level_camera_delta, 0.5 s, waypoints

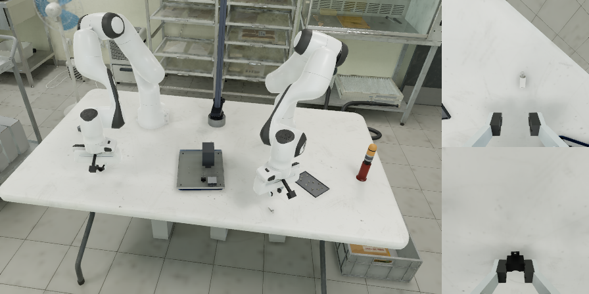R -510 1033 1199, -1 100 0, -100 -1 -4, 21. L 257 985 1017, 0 100 1, -88 1 -47, 34. Camera 1075, 2 60 80, 100 -4 0

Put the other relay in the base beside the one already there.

R692486499500500500479 L500500500
